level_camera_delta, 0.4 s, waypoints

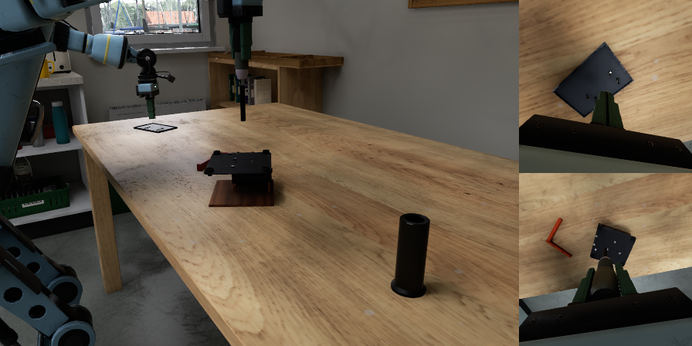R -40 48 964, -1 100 0, 49 0 -87, 35. L -412 300 1638, 2 100 -3, -3 -3 -100, 2. Base. Camera 356, -1 31 95, 100 2 0

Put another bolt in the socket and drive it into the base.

R500499500500500500465 L493532514503498502498
